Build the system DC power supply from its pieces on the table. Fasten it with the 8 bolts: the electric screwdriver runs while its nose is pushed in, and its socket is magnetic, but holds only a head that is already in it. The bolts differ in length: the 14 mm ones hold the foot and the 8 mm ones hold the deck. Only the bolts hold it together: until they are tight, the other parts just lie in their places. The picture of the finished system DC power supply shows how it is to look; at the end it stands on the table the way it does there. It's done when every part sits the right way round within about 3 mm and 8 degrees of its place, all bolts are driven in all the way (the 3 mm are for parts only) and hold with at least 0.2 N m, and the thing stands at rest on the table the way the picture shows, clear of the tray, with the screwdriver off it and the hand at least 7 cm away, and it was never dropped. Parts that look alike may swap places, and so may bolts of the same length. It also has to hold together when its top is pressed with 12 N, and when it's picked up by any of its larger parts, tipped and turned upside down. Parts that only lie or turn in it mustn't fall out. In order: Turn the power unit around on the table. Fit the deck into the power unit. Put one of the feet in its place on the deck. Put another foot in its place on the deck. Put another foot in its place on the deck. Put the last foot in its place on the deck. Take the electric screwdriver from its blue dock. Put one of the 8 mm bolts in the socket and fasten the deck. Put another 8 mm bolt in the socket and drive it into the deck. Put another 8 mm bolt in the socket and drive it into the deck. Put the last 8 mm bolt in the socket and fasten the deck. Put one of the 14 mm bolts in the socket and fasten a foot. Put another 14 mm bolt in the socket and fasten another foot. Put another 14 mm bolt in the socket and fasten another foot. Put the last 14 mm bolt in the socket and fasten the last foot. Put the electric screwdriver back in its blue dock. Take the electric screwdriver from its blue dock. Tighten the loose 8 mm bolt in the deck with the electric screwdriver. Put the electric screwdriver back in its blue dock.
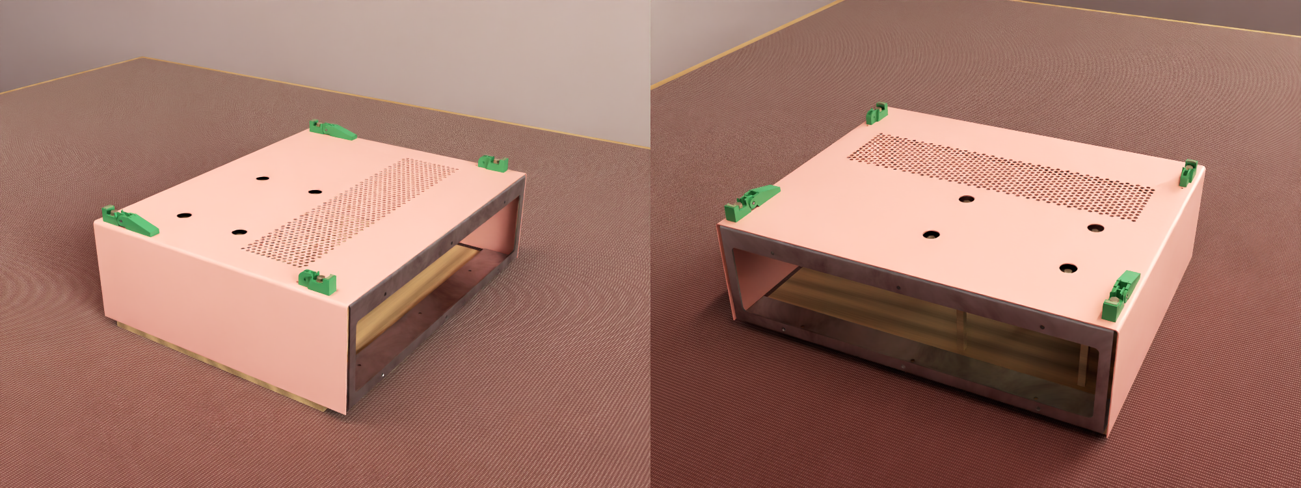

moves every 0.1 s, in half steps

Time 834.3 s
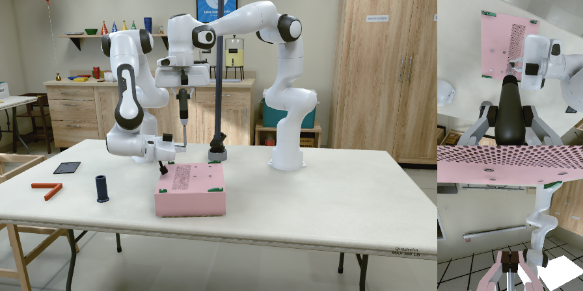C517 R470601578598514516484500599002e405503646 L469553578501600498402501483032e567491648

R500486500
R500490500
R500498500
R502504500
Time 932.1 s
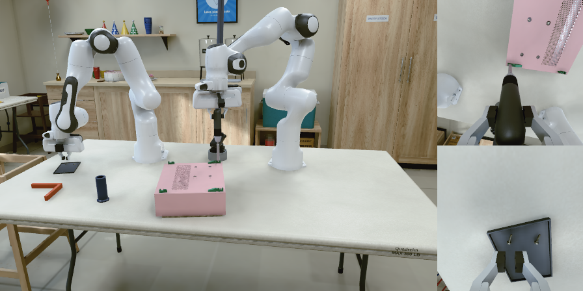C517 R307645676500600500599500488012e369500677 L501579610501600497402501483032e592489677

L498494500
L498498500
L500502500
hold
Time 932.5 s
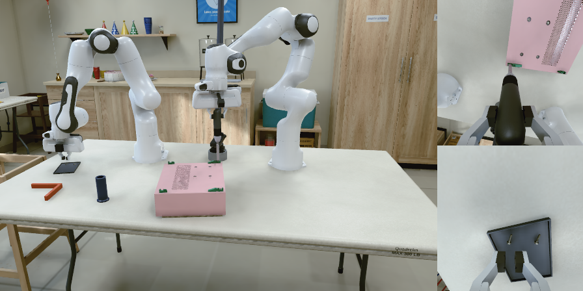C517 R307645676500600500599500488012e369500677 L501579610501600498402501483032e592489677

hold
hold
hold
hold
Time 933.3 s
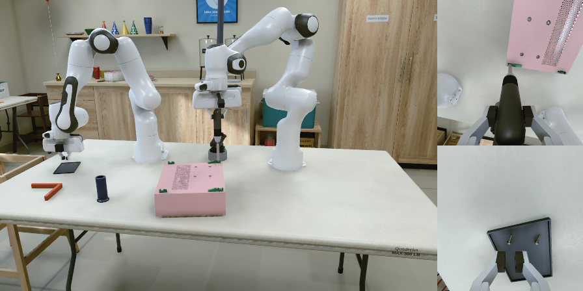C517 R307645676500600500599500488012e369500677 L501579610501600498402501483032e592489677

hold
hold
hold
hold
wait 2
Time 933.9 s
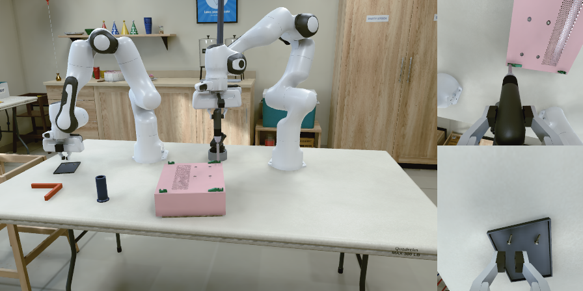C517 R307645676500600500599500488012e369500677 L501579610501600498402501483032e592489677

hold
hold
hold
hold
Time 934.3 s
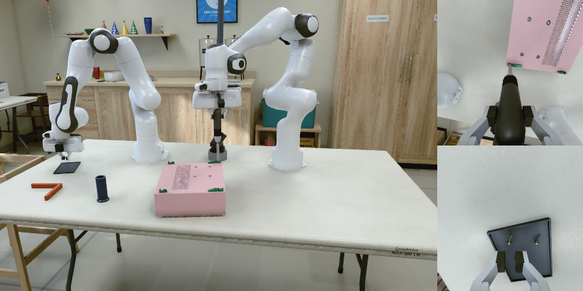C517 R307645676500600500599500488012e369500677 L501579610501600498402501483032e592489677

hold
hold
hold
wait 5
L500504500
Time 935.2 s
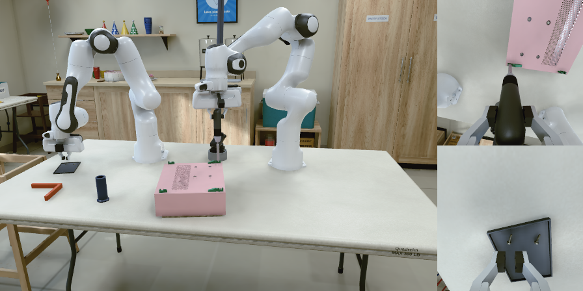C517 R307645676500600500599500488012e369500677 L501579610501600498402501483032e592489677

L500508500
L500510500
hold
L500508500
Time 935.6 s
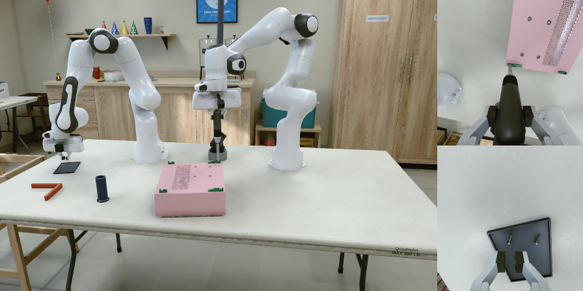C517 R307645676500600500599500488012e369500677 L500580610501600498402501483032e592488677

hold
hold
hold
L502508500
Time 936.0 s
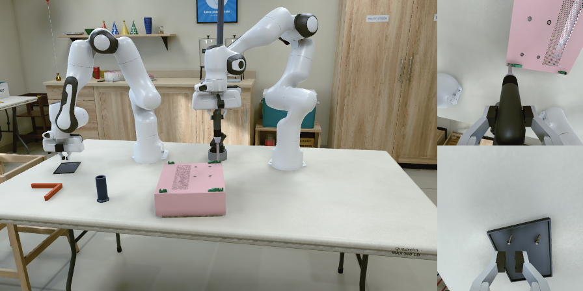C517 R307645676500600500599500488012e369500677 L500580610502600498402501483032e592488677

hold
hold
hold
L500508500
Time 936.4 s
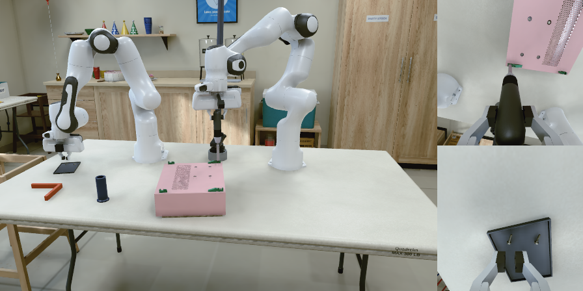C517 R307645676500600500599500488012e369500677 L501580609501600498402501483032e592488677

hold
hold
hold
hold
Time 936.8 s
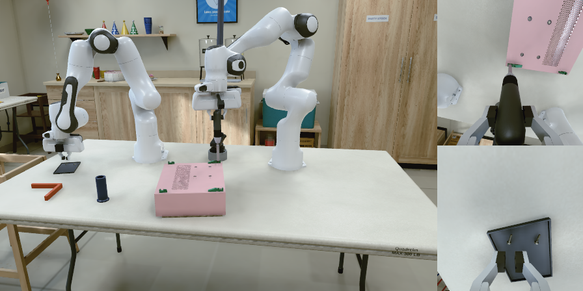C517 R307645676500600500599500488012e369500677 L500580609501600498402501483032e591488677

L500508500
hold
hold
hold
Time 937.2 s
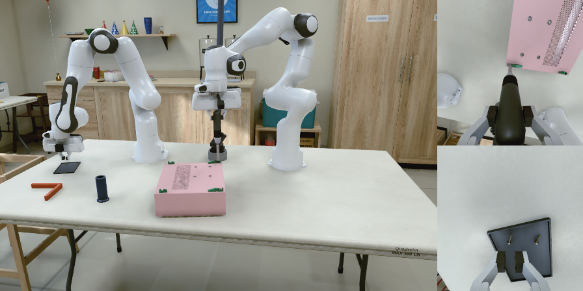C517 R307645676500600500599500488012e369500677 L500580609502600498402501483032e591488676

L502508502
hold
hold
hold
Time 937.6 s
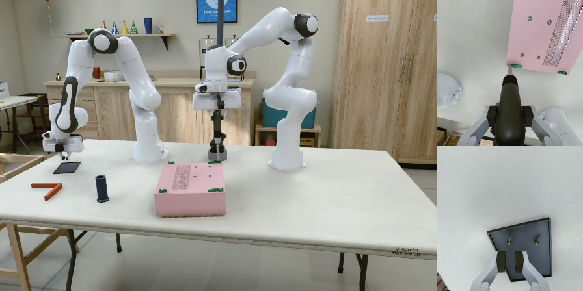C517 R307645676500600500599500488012e369500677 L501580610501600498402501483032e592488677

L500508500
hold
hold
hold
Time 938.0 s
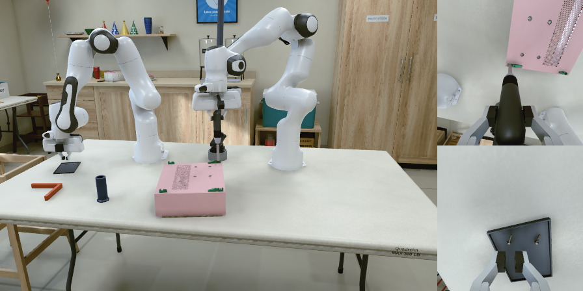C517 R307645676500600500599500488012e369500677 L500581610501600498402501483032e591488677

hold
L500508500
hold
L502508500
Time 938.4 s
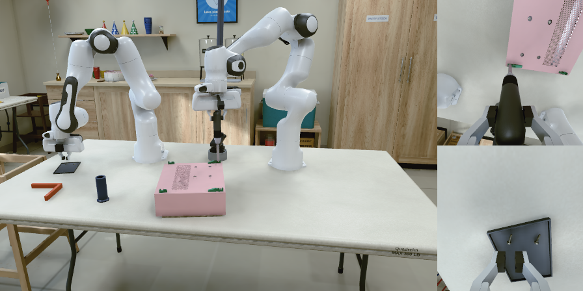C517 R307645676500600500599500488012e369500677 L500581609502600498402501483032e591488676

hold
hold
hold
L500508500
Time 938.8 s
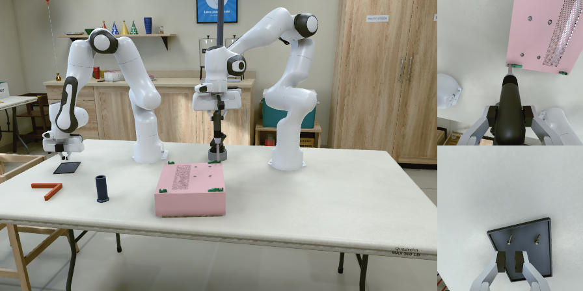C517 R307645676500600500599500488012e369500677 L501581609501600498402501483032e591488676

hold
hold
hold
L500508502
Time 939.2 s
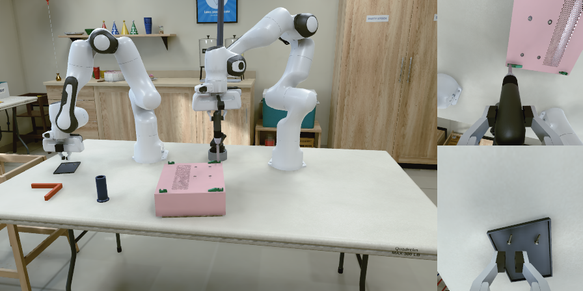C517 R307645676500600500599500488012e369500677 L500581609501600498402501483032e591488676

hold
L500508500
hold
L502508500
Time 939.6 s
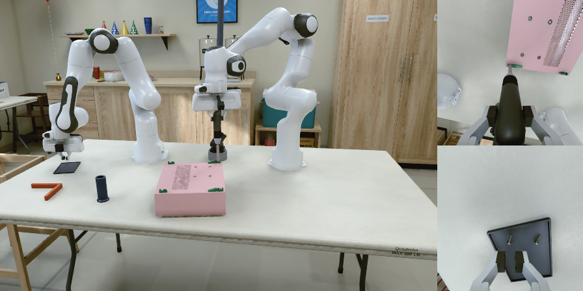C517 R307645676500600500599500488012e369500677 L500581609502600498402501483032e591488676

hold
L500510500
hold
L500508502
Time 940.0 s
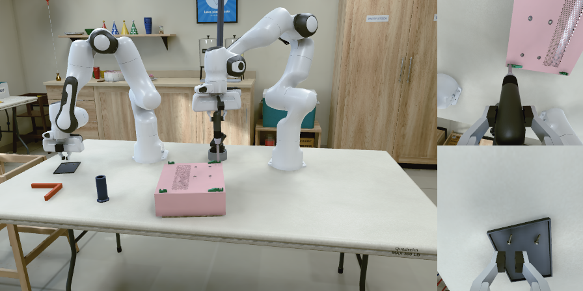C517 R307645676500600500599500488012e369500677 L500581609502600498402501483032e591488676

hold
hold
hold
hold
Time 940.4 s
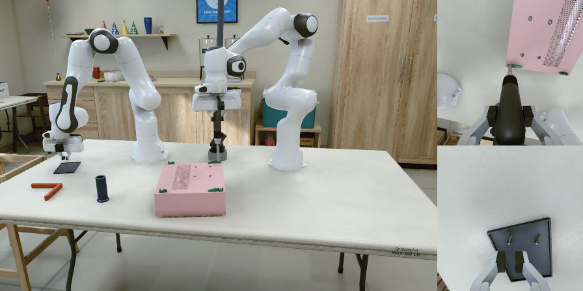C517 R307645676500600500599500488012e369500677 L500581610502600498402501483032e591488676

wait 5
L500510500
hold
hold
hold
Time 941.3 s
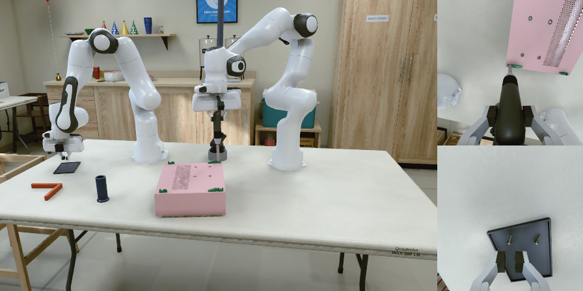C517 R307645676500600500599500488012e369500677 L500581609502600498402501483032e591488676

hold
hold
Le472508541
hold
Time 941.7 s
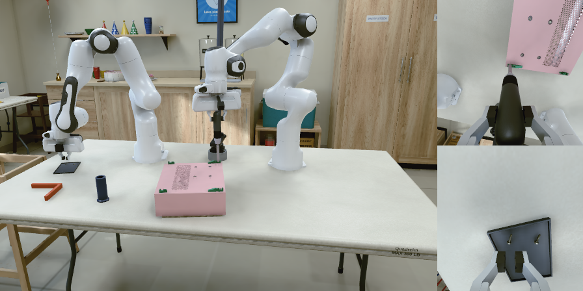C517 R307645675500600500599500489012e369500677 L500581609501600498402501483032e589489679

hold
hold
hold
hold
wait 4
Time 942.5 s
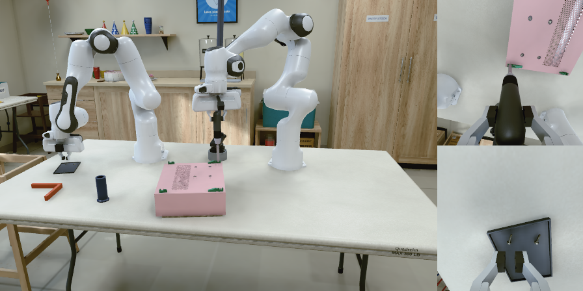C517 R307645676500600500599500488012e369500677 L500581609502600498402501483032e587489681

hold
hold
hold
hold
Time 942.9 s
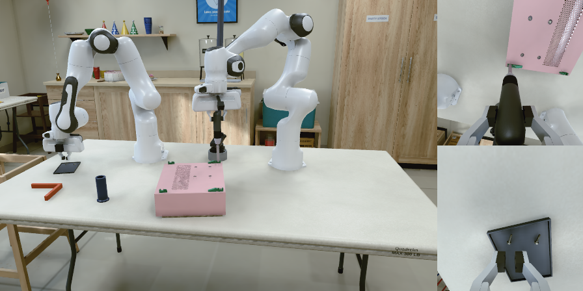C517 R307645676500600500599500488012e369500677 L500581609502600498402501483032e587489681

hold
hold
hold
hold
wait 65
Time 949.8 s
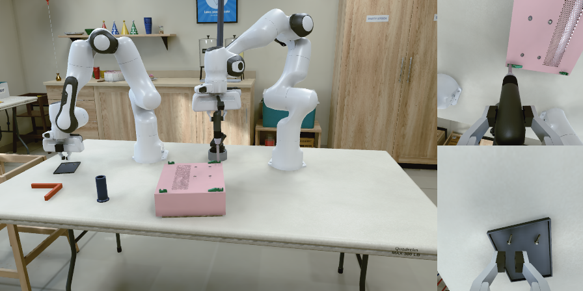C517 R307645676500600500599500488012e369500677 L500581609502600498402501483032e587489681

hold
R500504500500502500500 L502506500
R500516498500504500500 L502498502
R500524498 L502490502
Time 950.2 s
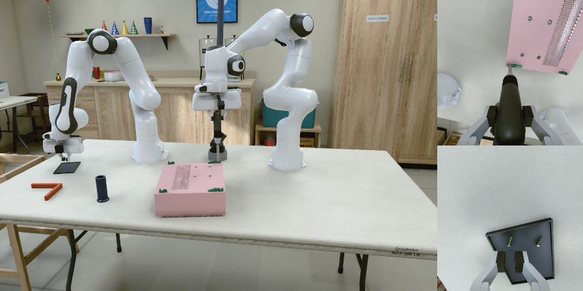C517 R307646675500600500599500487012e367501676 L501581609501600498402501483032e588489682

R500526500500502500500 L500482502
R498520498 L497470497
R498512498 L487456486
R498504500 L473454469
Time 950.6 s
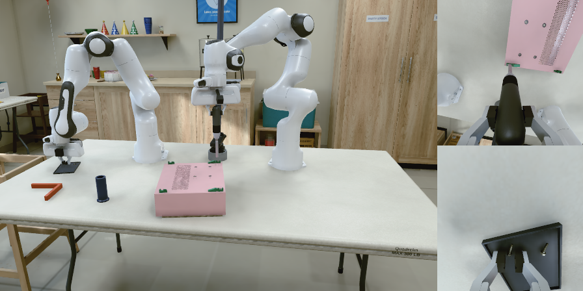C517 R307650675500600500599500486012e363504675 L500575609501600497401501483032e588489683

R500502502 L454456449
R502504500 L441458433
L433458428
R500504500 L431456429
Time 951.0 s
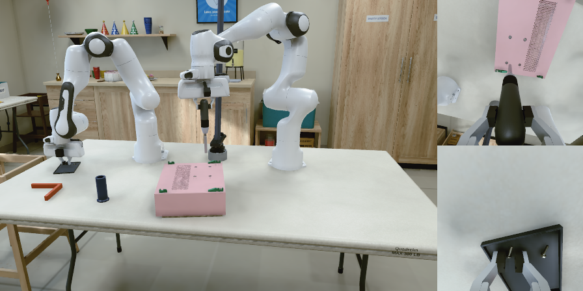C517 R307651675500600500599500486012e363504675 L488566596502600498402501483032e579488669

L430456433
L436458438
L441462445
L453468455
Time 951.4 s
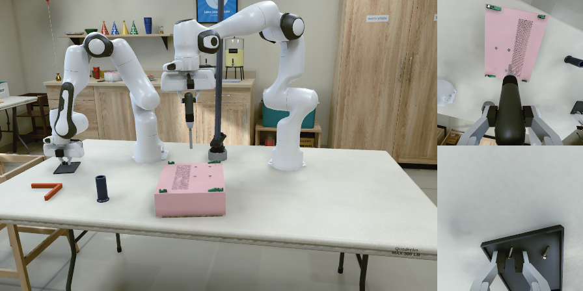C517 R307651675500600500599500486012e363504675 L473556581502600498402501482032e570489653

L467480470
L480488484
hold
L500498498
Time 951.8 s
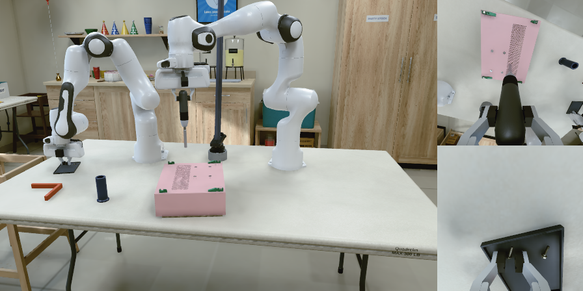C517 R307651675500600500599500486012e363504675 L469554578501600498402501483032e567491647

hold
L500498500
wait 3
R500500500500500500494
hold
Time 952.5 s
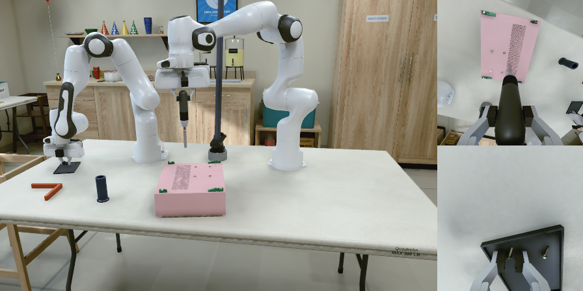C517 R307651675500600500599500486012e363504675 L469554578501600497402501483032e567491647

hold
hold
R500496498
R501492496
